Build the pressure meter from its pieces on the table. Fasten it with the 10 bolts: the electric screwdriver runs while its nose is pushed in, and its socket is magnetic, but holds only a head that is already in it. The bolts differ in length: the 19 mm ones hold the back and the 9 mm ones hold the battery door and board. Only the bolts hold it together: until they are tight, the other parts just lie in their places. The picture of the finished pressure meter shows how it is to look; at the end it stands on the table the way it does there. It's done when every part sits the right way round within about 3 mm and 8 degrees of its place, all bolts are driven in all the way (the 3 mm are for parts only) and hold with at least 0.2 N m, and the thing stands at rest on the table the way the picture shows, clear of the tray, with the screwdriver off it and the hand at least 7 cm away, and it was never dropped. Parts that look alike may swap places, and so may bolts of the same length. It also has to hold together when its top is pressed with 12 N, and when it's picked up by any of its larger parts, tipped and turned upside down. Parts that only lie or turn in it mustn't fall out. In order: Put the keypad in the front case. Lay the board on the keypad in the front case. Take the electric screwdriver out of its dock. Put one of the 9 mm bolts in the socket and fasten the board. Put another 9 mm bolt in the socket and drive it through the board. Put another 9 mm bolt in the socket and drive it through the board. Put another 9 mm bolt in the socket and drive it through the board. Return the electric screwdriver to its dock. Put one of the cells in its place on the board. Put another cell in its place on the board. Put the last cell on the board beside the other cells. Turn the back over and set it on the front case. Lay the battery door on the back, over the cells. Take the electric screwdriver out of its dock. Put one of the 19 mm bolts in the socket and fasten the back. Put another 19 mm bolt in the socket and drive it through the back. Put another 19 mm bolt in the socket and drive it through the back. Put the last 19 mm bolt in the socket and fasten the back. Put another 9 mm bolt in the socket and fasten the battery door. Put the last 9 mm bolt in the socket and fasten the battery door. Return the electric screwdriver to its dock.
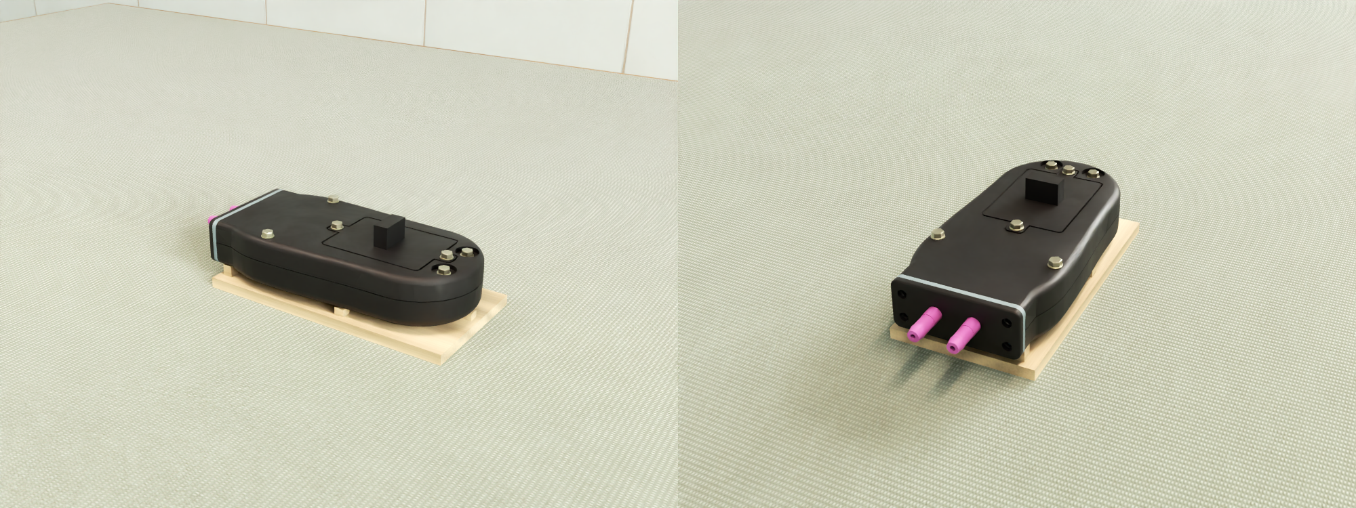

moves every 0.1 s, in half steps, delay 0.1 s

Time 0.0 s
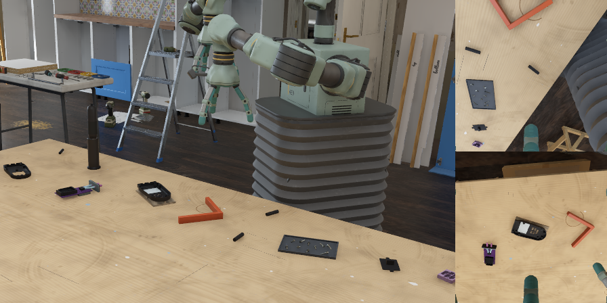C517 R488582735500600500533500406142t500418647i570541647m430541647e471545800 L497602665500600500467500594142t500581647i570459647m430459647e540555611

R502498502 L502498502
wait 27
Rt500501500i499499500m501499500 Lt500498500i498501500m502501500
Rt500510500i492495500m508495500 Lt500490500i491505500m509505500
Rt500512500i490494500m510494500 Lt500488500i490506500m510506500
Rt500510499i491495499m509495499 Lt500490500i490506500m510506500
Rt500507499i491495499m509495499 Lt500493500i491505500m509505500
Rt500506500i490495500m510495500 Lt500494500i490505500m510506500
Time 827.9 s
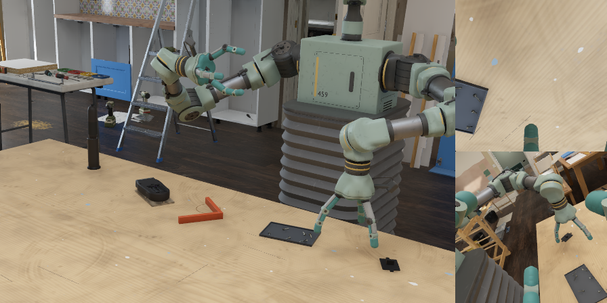C517 R504569650581500441471587460110t500437646i555532647m445532646e469610740 L578653587500600500549500413142t500582647i570459647m429459647e647577595

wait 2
L502498502t500498500i498501500m502502500
L510498500500492500500t500495500i496502500m504503500
L520500498500480500500t500493500i494504500m506504500
L536504497500464500500t500489500i490506500m510506500
L550508494500450500500t500490500i490506500m510505500
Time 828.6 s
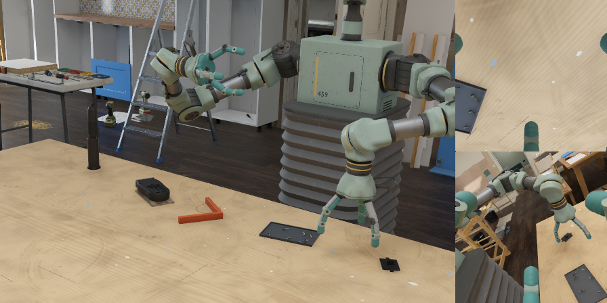C517 R504569650581500441471587460110t500437646i555532647m445532646e469610740 L581653587500600500556500417129t500573647i563464647m437464647e649577596

L564512492500436500500t500492500i491505500m510505500
L573514488500426500500t500495500i490505500m510505500
L579516487500420500500t500495500i490505500m510506500
L581516488500418498500t500494500i490506500m510506500
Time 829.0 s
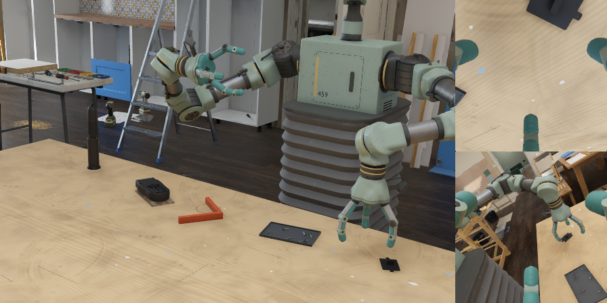C517 R504569650581500441471587460110t500437646i555532647m445532646e469610740 L591655585499600500581501442104t500564647i550471647m450471647e658580597

L576516491500422498500t500493500i490506500m510506500
L568514493498430498500t500492499i490506499m510506499
L556510493498442500500t500491500i490506495m510506495
L542506496498456500500t500491499i490506490m510506490
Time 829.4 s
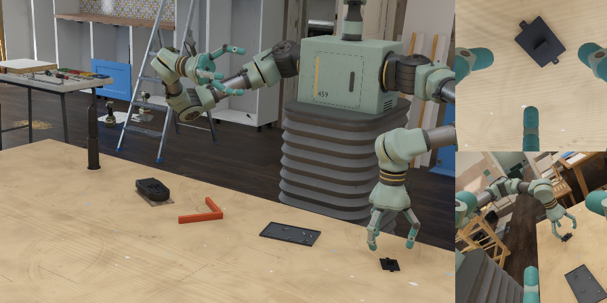C517 R504569650581500441471587460110t500437646i555532647m445532646e469610740 L601658583500600500597500477078t500554647i538478645m462478645e668582600

L528502497500472500500t500491500i489507487m511507487
Lt500489495i490506491m510506491
L506498501500494500500t500488491i491505495m510505495
Lt500488489i491505499m509505499
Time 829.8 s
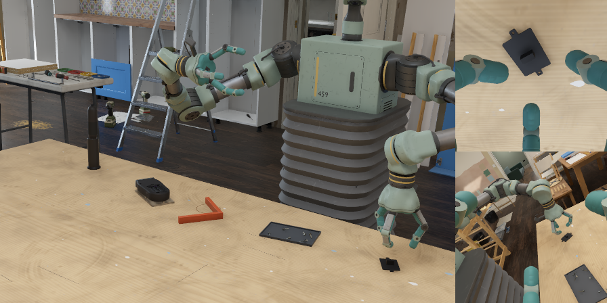C517 R504569650581500441471587460110t500437646i555532647m445532646e469610740 L605659583500600500599500489045t500538640i523487633m477486633e671582601

Lt500488491i495503500m505503500
Lt500491495i495503500m504503500
Lt500493498i496502500m504502500
Lt500495499
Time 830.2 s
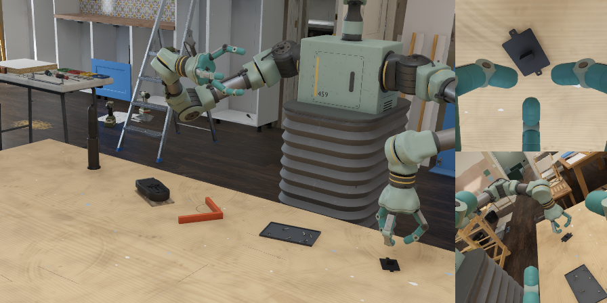C517 R504569650581500441471587460110t500437646i555532647m445532646e469610740 L605659583500600500599500489029t500527633i518490633m482490633e671582601

Lt500495500m502501500
Lt500496500
Lt500496498i496502497m504502497
Lt500493496i492505494m508505494
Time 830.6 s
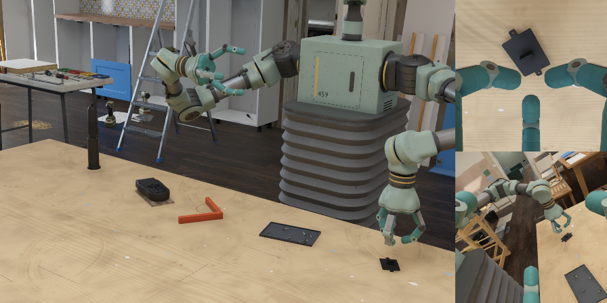C517 R504569650581500441471587460110t500437646i555532647m445532646e469610740 L605659583500600500599500489022t500521632i516491632m484491632e671582601

Lt500492496i490506493m510506493
Lt500500502i504498503m496498503
Lt500503503i507496505m493496505
hold
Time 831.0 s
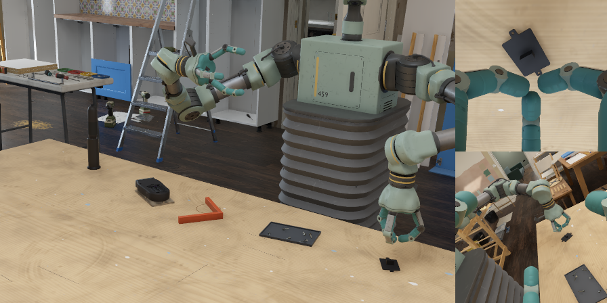C517 R504569650581500441471587460110t500437646i555532647m445532646e469610740 L605659583500600500599500489019t500518632i515492632m485492632e671582601

hold
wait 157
L500502502
L499518504
L497536507
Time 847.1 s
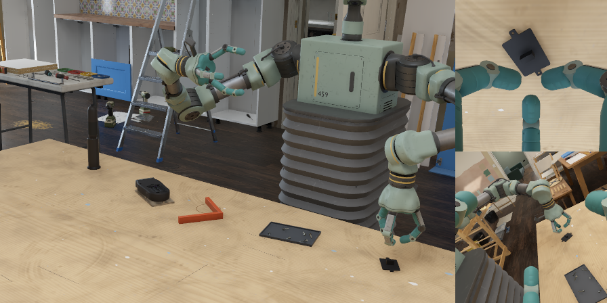C517 R504569650581500441471587460110t500437646i555532647m445532646e469610740 L605659583500600500599500489022t500519632i516491633m484491633e671583601

L497552507
L499558506
L501552504
L500544502e485518499
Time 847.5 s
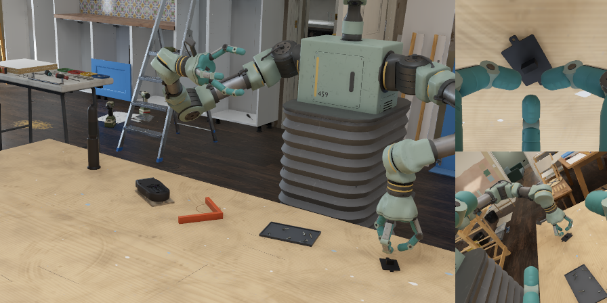C517 R504569650581500441471587460110t500437646i555532647m445532646e469610740 L604667583500600500599500489022t500519632i516491633m484491633e669587602

L500536502
L500528502t500494500i496503500m504503500
L500520502
Lt500495500i495503500m505503500
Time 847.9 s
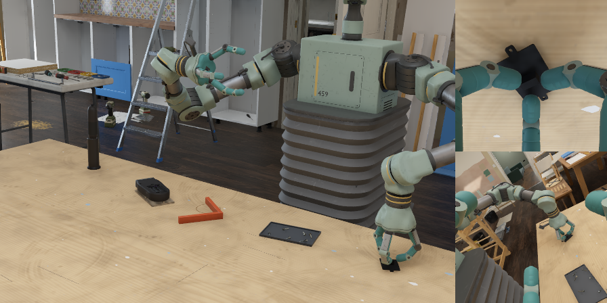C517 R504569650581500441471587460110t500437646i555532647m445532646e469610740 L604673584500600500599500489017t500516633i515492633m485492633e668589602

Lt500496500i495502500m505502500
Lt500496500i495502500m505502500
Lt500496500i497501500m505503500
Lt500499498i497502497m503501497
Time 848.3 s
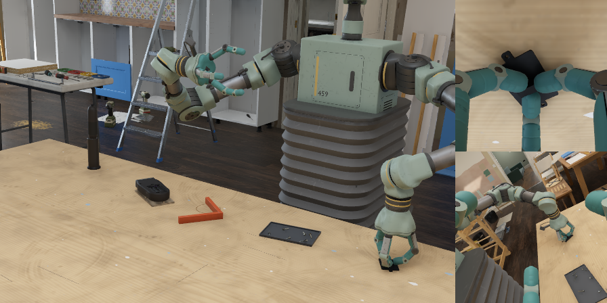C517 R504569650581500441471587460110t500437646i555532647m445532646e469610740 L604674583500600500599500489007t500511633i511494634m490494634e668589602

Lt500500498
hold
Li497501498
hold
